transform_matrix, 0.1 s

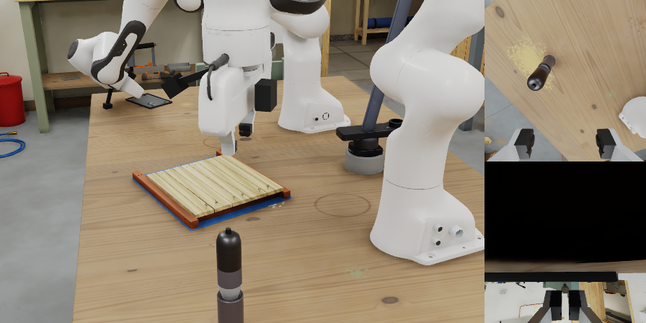R 553 -721 28, -66 -34 -67, 45 -89 1, 6. L 438 542 330, 0 0 -100, -50 -86 0, 60. Camera 587 1299 625, -18 -90 -40, -98 21 -2
right matrix: 0.602 0.449 -0.661 0.553 0.298 -0.894 -0.336 -0.721 -0.741 0.005 -0.672 0.028; gripper: 0.006
left matrix: 0.864 -0.503 0.000 0.438 -0.503 -0.864 0.002 0.542 -0.001 -0.001 -1.000 0.330; gripper: 0.060

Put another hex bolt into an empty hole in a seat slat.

right matrix: 0.618 0.504 -0.603 0.550 0.359 -0.863 -0.354 -0.709 -0.699 0.003 -0.715 0.057; gripper: 0.000
left matrix: 0.864 -0.503 0.001 0.438 -0.503 -0.864 0.001 0.542 0.000 -0.002 -1.000 0.330
